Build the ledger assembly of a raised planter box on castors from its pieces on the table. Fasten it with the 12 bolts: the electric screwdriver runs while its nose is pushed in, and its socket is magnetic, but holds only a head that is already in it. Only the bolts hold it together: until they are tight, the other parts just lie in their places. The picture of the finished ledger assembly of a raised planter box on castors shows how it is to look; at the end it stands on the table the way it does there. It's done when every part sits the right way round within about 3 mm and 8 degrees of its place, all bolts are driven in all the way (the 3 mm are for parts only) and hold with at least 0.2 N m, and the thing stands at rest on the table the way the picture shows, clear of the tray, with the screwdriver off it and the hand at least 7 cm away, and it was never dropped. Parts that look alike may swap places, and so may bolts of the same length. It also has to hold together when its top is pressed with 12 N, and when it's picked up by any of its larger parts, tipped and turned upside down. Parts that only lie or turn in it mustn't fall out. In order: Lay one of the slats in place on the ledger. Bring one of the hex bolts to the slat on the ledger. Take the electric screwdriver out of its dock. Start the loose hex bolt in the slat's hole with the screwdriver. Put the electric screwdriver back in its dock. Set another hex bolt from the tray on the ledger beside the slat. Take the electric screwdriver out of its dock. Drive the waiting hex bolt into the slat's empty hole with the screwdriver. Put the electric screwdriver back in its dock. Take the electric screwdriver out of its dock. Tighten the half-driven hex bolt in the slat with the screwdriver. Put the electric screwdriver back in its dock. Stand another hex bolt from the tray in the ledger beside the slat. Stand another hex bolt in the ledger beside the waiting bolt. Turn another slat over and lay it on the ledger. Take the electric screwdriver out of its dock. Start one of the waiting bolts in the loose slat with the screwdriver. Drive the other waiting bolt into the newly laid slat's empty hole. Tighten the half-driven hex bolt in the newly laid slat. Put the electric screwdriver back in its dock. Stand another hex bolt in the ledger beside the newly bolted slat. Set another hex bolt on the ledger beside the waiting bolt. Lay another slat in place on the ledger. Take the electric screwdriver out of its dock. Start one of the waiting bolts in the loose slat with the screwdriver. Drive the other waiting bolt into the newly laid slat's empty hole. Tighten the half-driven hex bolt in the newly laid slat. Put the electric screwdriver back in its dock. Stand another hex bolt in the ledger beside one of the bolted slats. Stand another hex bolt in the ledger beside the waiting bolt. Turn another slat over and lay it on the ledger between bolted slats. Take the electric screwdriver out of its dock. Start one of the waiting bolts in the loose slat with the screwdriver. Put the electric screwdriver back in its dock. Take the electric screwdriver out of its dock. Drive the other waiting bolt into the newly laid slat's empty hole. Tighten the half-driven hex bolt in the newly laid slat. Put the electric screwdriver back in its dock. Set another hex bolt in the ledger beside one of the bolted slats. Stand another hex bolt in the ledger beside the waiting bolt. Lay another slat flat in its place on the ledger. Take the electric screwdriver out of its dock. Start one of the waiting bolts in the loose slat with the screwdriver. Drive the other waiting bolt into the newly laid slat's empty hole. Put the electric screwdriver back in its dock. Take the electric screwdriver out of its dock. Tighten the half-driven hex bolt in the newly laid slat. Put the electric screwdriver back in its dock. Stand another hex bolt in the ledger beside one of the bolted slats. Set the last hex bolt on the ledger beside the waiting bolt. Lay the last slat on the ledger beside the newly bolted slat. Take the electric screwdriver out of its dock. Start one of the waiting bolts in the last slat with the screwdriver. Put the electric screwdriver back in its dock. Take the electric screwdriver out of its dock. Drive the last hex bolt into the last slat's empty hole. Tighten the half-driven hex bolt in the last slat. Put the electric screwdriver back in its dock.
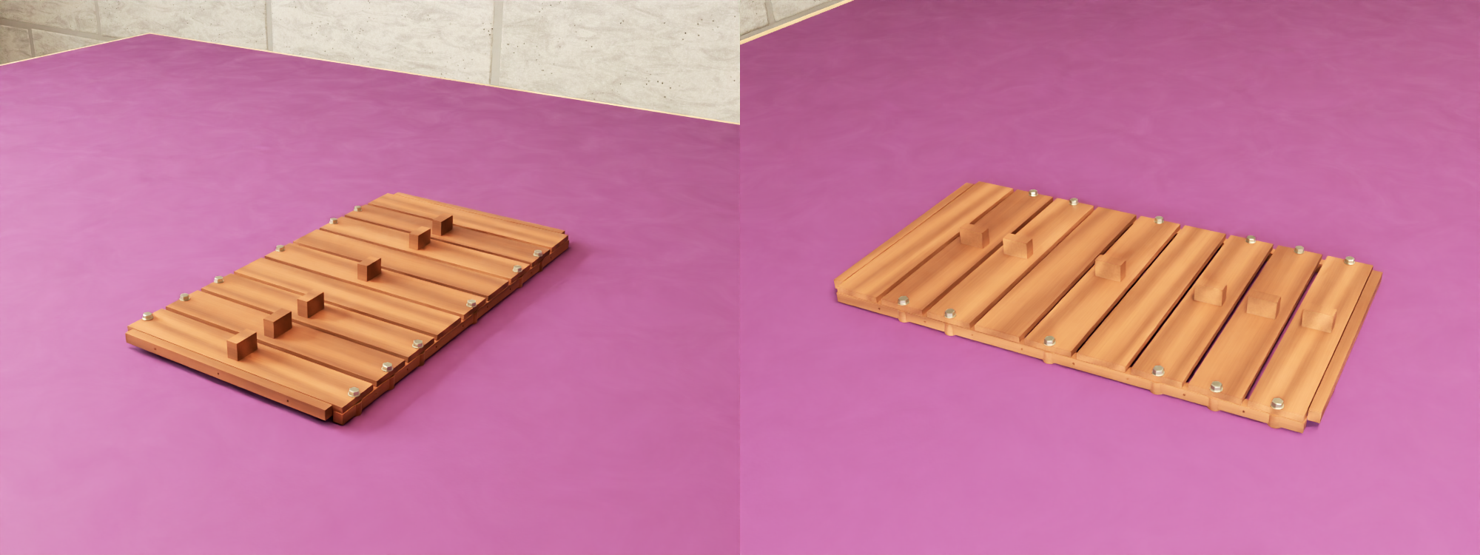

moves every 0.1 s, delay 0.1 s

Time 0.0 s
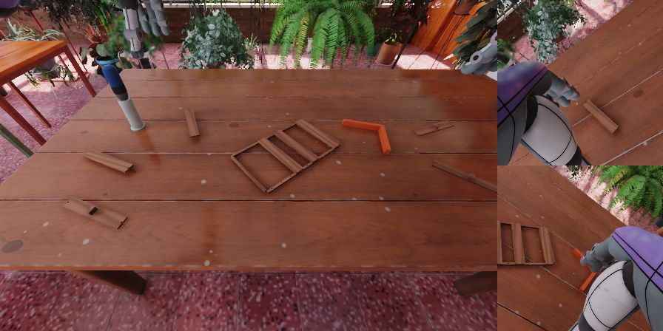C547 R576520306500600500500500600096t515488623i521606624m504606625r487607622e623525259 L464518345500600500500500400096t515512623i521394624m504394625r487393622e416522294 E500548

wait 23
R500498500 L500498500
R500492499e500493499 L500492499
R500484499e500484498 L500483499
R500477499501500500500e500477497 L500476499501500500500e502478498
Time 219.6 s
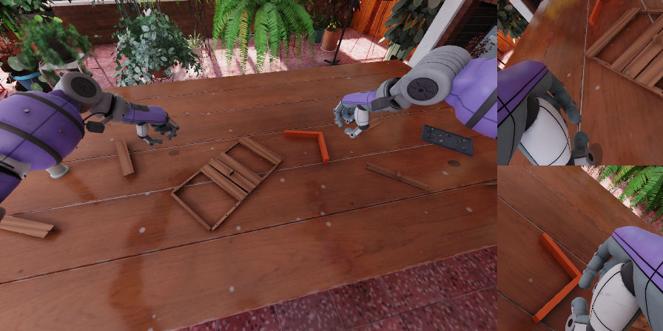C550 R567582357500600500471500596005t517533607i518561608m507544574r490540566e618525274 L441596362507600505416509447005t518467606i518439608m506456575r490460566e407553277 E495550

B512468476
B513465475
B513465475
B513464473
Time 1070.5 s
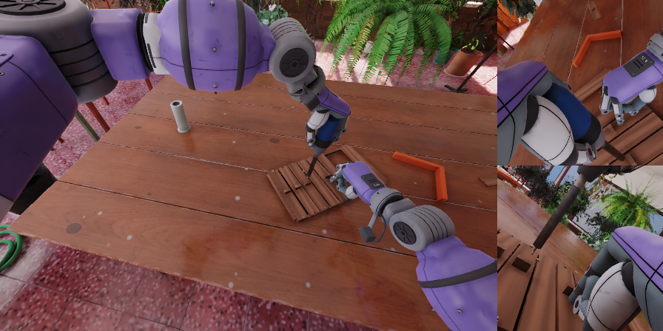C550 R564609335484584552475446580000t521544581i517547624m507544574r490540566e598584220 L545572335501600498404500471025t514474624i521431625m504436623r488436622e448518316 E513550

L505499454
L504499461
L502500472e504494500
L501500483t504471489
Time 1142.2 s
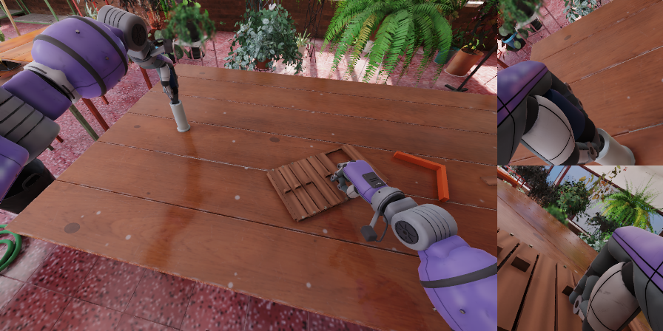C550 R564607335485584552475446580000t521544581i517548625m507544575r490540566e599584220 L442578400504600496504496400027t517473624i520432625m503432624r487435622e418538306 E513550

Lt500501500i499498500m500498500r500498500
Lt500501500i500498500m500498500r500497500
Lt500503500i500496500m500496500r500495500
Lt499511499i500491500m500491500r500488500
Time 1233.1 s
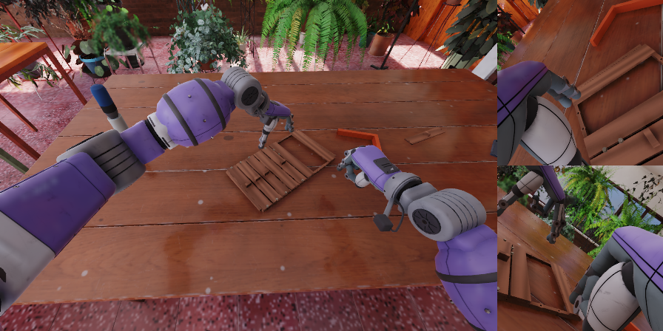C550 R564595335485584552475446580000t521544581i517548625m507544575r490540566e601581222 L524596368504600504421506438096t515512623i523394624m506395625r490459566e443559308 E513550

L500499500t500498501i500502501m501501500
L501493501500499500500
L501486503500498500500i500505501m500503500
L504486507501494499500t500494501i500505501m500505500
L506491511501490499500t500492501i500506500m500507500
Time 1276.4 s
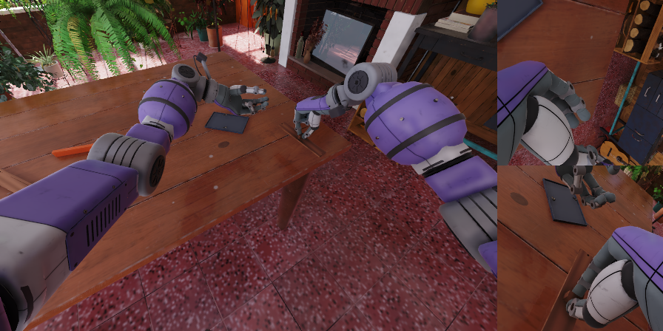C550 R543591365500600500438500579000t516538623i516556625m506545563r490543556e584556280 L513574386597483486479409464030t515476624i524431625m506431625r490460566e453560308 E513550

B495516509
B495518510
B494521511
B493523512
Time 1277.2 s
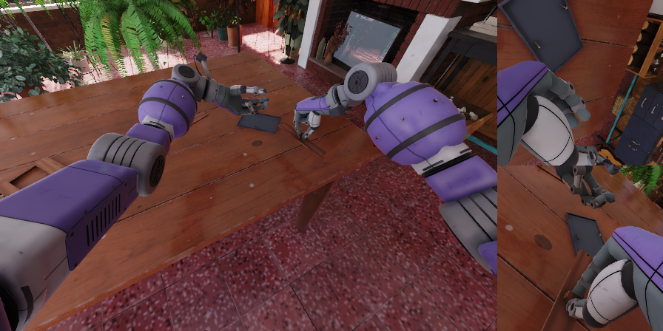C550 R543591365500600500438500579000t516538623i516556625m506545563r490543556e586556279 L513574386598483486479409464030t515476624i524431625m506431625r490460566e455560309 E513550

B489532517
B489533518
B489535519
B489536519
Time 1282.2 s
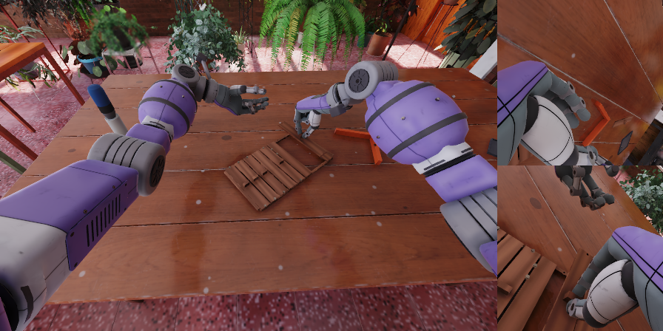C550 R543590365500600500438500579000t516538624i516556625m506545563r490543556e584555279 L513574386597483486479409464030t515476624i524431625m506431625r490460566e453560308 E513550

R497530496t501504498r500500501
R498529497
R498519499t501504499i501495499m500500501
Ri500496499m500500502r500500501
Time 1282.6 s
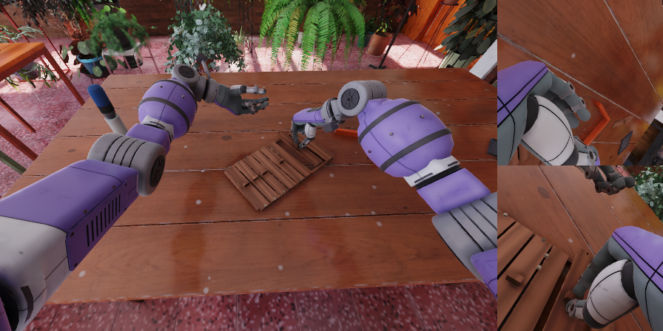C550 R542600364500600500438500579000t516537623i516556625m507545563r490543557e583560278 L513574386597483486479409464030t515476624i524431625m506431625r490460566e452560308 E513550

R499502500
R500500500r500499501
R500500500500500499500i501495499
Rm500499501
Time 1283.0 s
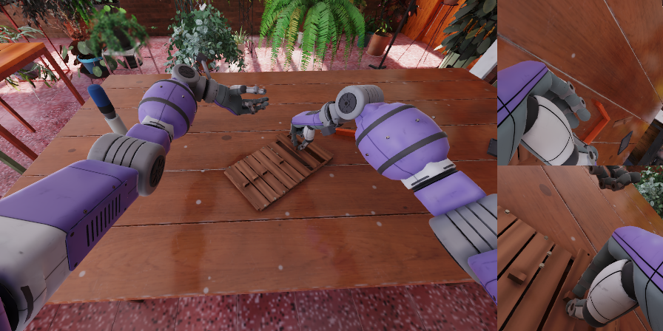C550 R541602364500600500438500579000t516537624i516557625m507545565r490542558e583561277 L513574386597483486479409464030t515476624i524431625m506431625r490460566e453560308 E513550

R500500500r500500501
hold
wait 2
R500501500501498500500
R500503501503497499500
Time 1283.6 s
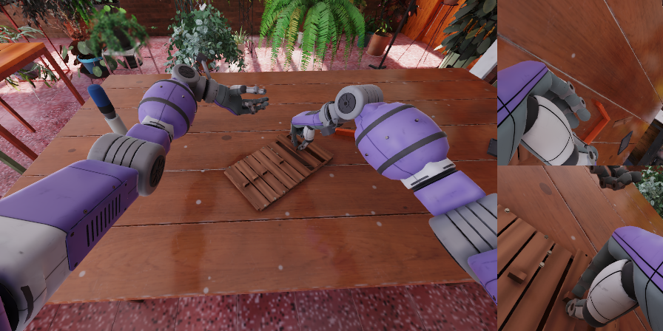C550 R542602364501600500438500579000t516537624i516556625m507544566r490542559e583560277 L513574386597483486479409464030t515476624i524431625m506431625r490460566e453560308 E513550

R500506502
R500507501
R500507500
R501506500
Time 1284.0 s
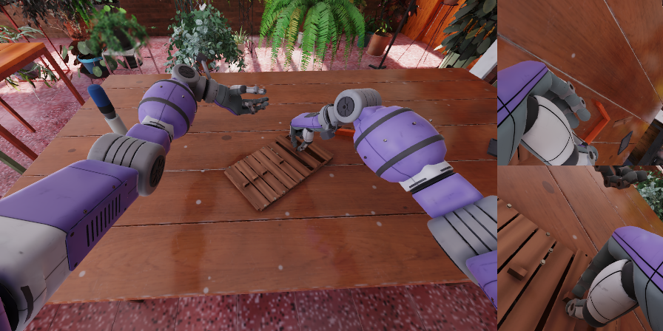C550 R541604365502600503436499577000t516537624i516556625m507544566r490542559e583561277 L513574386597483486479409464030t515476624i524431625m506431625r490460566e453560308 E513550

hold
R500501500
hold
hold
hold
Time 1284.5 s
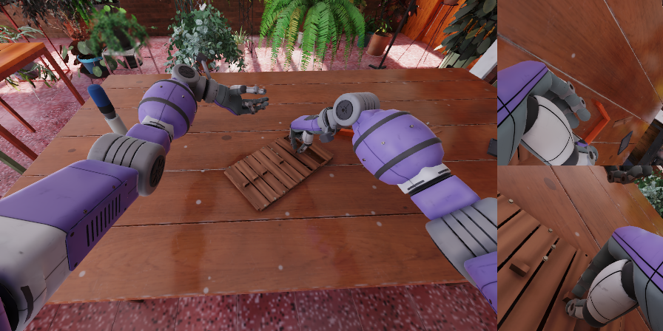C550 R542605364502600503436499577000t516537624i516556625m507544566r490542559e582562277 L513574386597483486479409464030t515476624i524431625m506431625r490460566e453560308 E513550

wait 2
R501500500500500501500
R502500500500501503500
R502500501
hold
R500500500500500501500
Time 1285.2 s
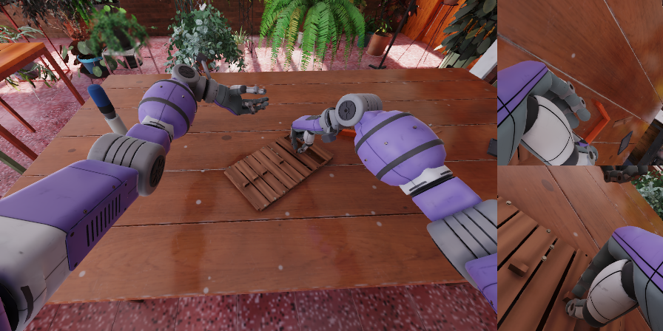C550 R542605365499600503437497578000t516537624i516556625m507544566r490542559e583562276 L513574386597483486479409464030t515476624i524431625m506431625r490460566e452560308 E513550

R500501500
R500503500
R499503500
R500503499t500503499i500497499
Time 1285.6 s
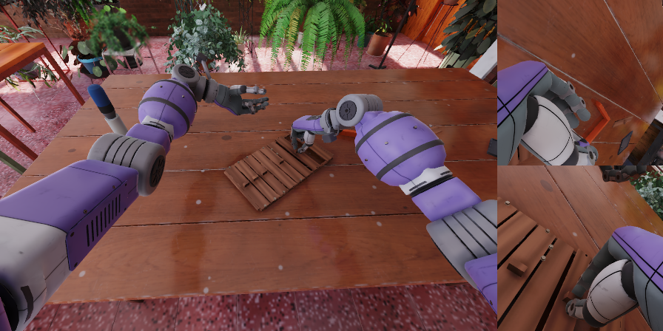C550 R542606365498600503437497578000t516537624i516556625m507544566r490542559e583563276 L513574386597483486479409464030t515476624i524431625m506431625r490460566e452560308 E513550

Rt500501500i500499500
Rt500499500i500501500
Rt500498500i500502500
hold
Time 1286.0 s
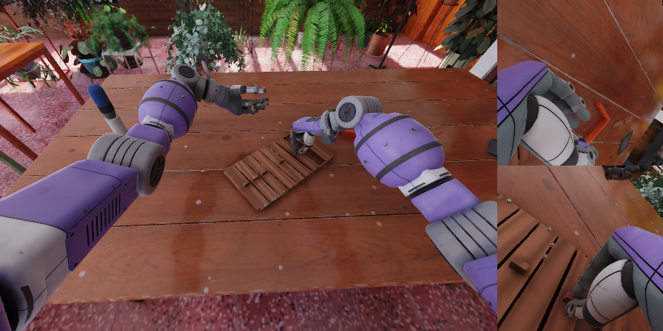C550 R542607365498600503437497578000t516536624i516557626m507544566r490542559e583563276 L513574386597483486479409464030t515476624i524431625m506431625r490460566e453560308 E513550

hold
Rt500498500i500503500m500500502r500499502
Rt500498500m500500505r500499505
R500499501t500498500m500500506r500499505
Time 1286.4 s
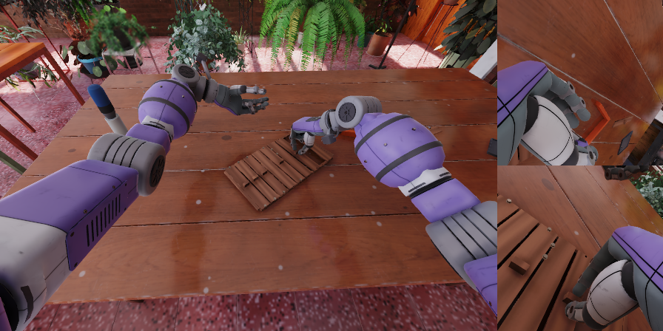C550 R542607365498600503437497578003t515534624i516560625m507544567r490541560e583563276 L513574386597483486479409464030t515476624i524431625m506431625r490460566e453560308 E513550

Ri499501500m500500505r500499504
R499499500t500497500i499502500m500500503r500500503
R500499499r500500502
R500495499t500497500i500502500m500500501
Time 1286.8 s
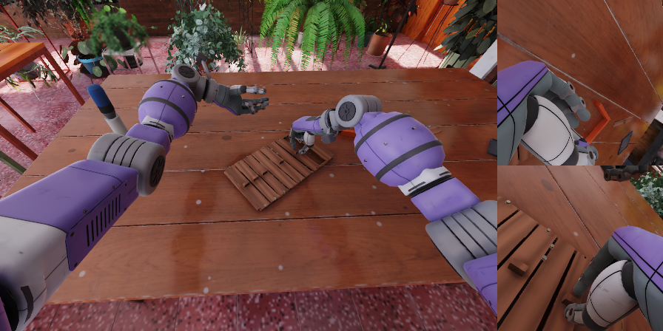C550 R542606365498600503437497578006t515532624i515562625m507544573r490540565e582563276 L513574386597483486479409464030t515476624i524431625m506431625r490460566e453560308 E513550

R500487500
R500480501i500501500
R500479501
R500485500
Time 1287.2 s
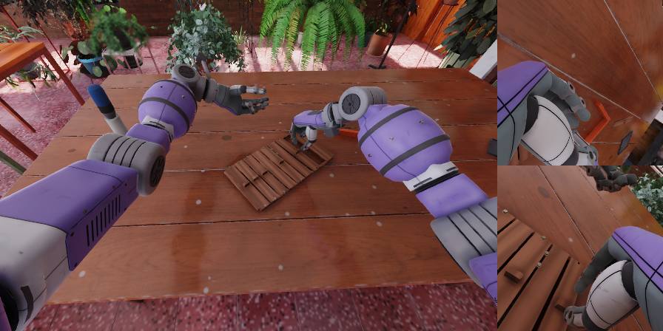C550 R542600365498600503437497578009t515530624i515564625m507544574r490540566e583561277 L513574386597483486479409464030t515476624i524431625m506431625r490460566e453560308 E513550

R500493500
R500498500
hold
hold
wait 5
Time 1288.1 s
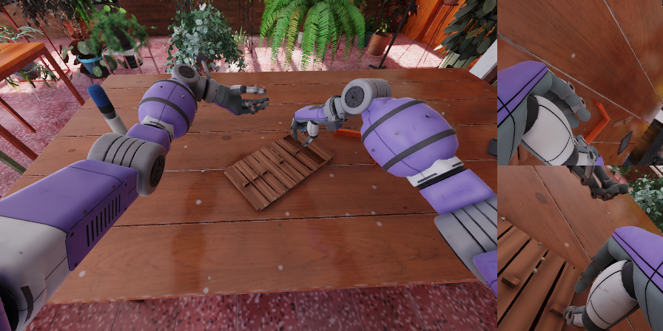C550 R542597365498600503437497578009t515530624i515564625m507544574r490540566e584560277 L513574386597483486479409464030t515476624i524431625m506431625r490460566e453560308 E513550

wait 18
Lt500502501i500497501m500499500r500500501
Lt500511502i500486502m500492501r500502508
Lt500524502i499476502m499479502r499498529
Lt500531499i497473499m498470501r498469551
Lt500525497i497478497m498475500r497442546
Li498487497m498483498r499442525
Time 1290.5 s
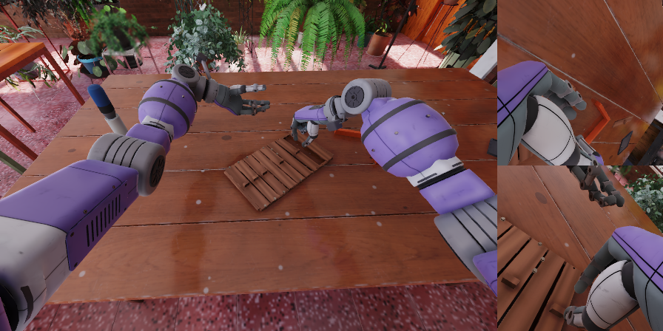C550 R542597365498600503437497578009t515530624i515564625m507544574r490540566e584560277 L513574386597483486479409464064t515493627i523412628m506417627r490461586e453560308 E513550

Lm499492498r500467505
Lr500485498
Lr500492498
hold
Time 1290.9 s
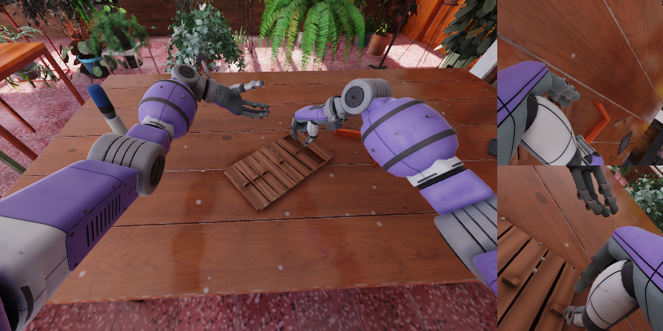C550 R542597365498600503437497578009t515530624i515564625m507544574r490540566e584560277 L513574386597483486479409464096t515512623i521395624m504394626r488401623e453560308 E513550

L499497500t500499500i500501500m500501500r500498500
L495490500501501502500
L487485500503502504500t500495501i500505501m500504500r500505500
L475486499507504509500m500505500
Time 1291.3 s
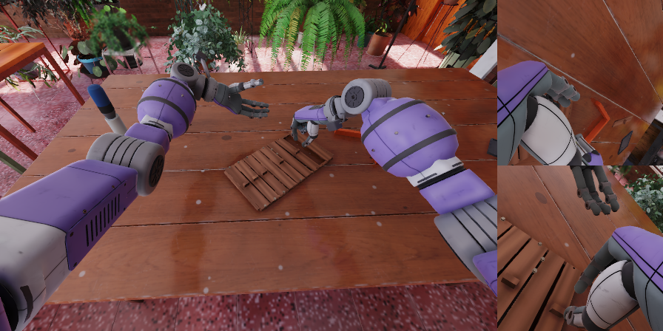C550 R542597365498600503437497578009t515530624i515564625m507544574r490540566e584560277 L512572386598484485480409464096t515511623i521396624m504394625r488394622e452559308 E513550

L466491498509506513500t500492501i500508501m500509500r500508500
L461492499510507514500t500493500m500505500
L460492499511508514500t500490500i500508500m500507500r500508500
L461492498511508514500t500495500i500504500m500505500r500505500
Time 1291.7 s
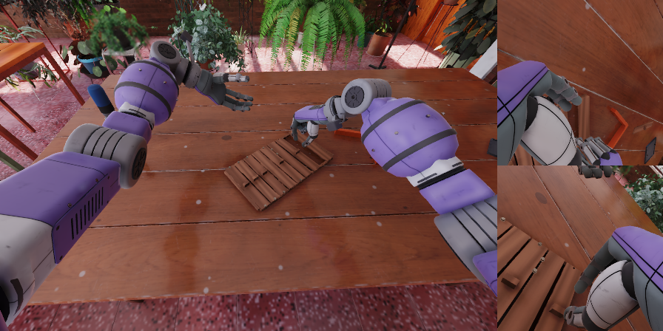C550 R542597365498600503437497578009t515530624i515564625m507544574r490540566e584560277 L499568385597502477491412454084t515503624i521404626m504403625r488402622e444555310 E513550

L461491498511507514500t500494500i500507500m500509500r500507500
L461491499511507514500t500494500i500504500m500511500
L461491499511508515500i500504500m500505500r500505500
L463492498510508514500t500495500i500504500m500505500r500505500
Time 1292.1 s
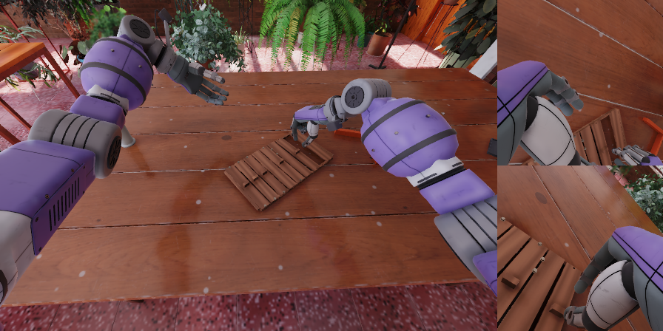C550 R542597365498600503437497578009t515530624i515564625m507544574r490540566e584560277 L482565384591527470504420440068t515495624i521411626m504412625r488410622e436549310 E513550

L463492498510507514500i500504500m500502500r500505500
L463493498510507514500i501500500m500501500
L463493498511507514500t501491500i500504500m500503500
L462494498511507514500t501485499i500507499m500505499
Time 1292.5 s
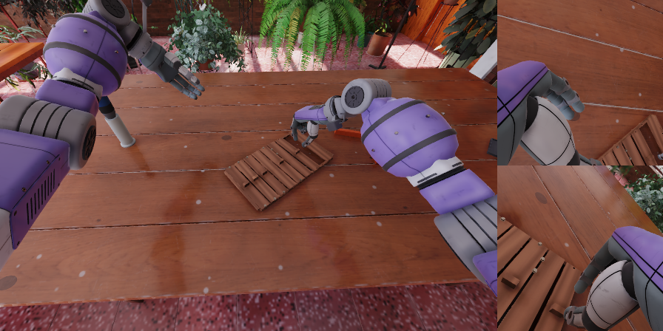C550 R542597365498600503437497578009t515530624i515564625m507544574r490540566e584560277 L465563383579550466512432428060t515490624i521415626m504416625r488416622e429544310 E513550

L462494497510507515500t500501500i500502500m500501500
L463494496510507514500m500498500
L462493496511507514500
L462493496511507514500
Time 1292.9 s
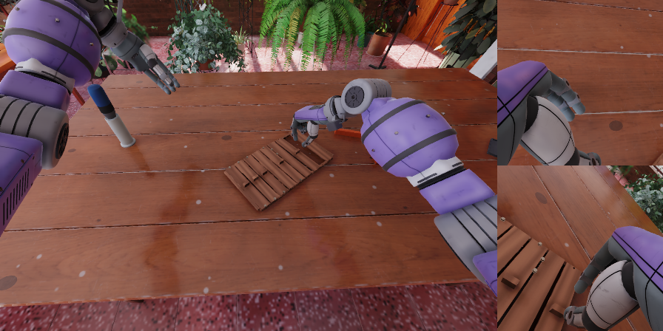C550 R542597365498600503437497578009t515530624i515564625m507544574r490540566e584560277 L448561382563571468517447417053t515486624i521418625m504418625r488416622e421541307 E513550

L461493497511507515500
L463493497510507514500e479493488
L464493497510507514500
L463493497510507514500
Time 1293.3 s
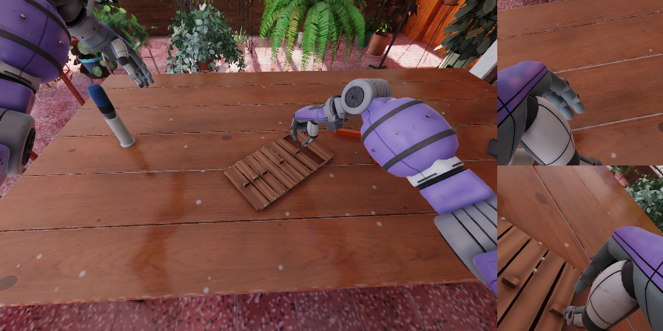C550 R542597365498600503437497578009t515530624i515564625m507544574r490540566e584560277 L433559381545585474518463409057t515489624i521417626m504417625r488416622e412539302 E513550

L462494497511507514500
L463493497511507514500
L463493496510507514500
L464494497510507514500
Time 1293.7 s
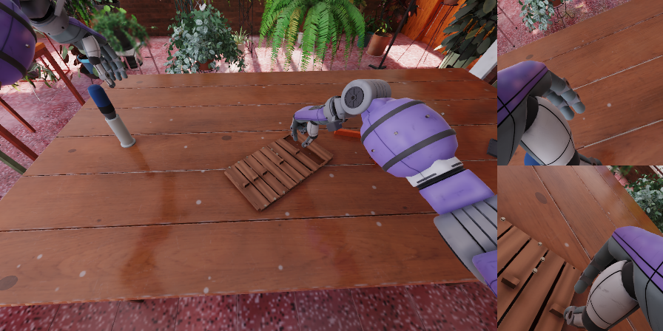C550 R542598365498600503437497578009t515530624i515564625m507544574r490540566e584560277 L416557380524596485514482403057t515489624i521417626m504417625r488416622e403538296 E513550

L467495497509506512500
L475496498507505509500
L484498499505503506500
L493500500
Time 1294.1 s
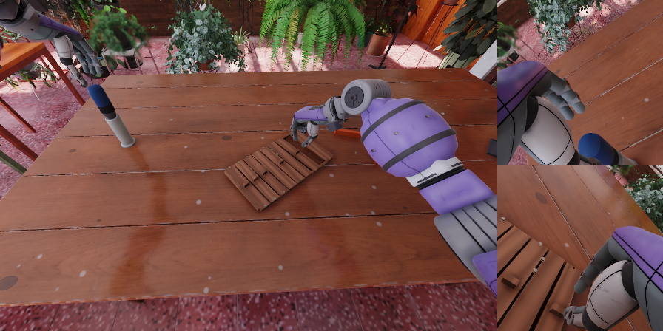C550 R542598365498600503437497578009t515530624i515564625m507544574r490540566e584560277 L401554379504600497506497400057t515489624i521417626m504417625r488416622e397538289 E513550

L498500500500500501500
hold
hold
hold
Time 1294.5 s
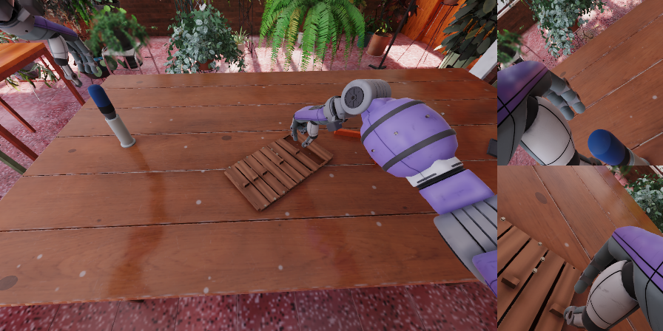C550 R542598365498600503437497578009t515530624i515564625m507544574r490540566e584560277 L398554379500600500504500400057t515489624i521417626m504417625r488416622e396538288 E513550

Lm500501500r500501500
L502507500500500501500
L504517499500500502500t500499500i500501500
L503525499500500502500r500501500
L501528499500500502500m500501500
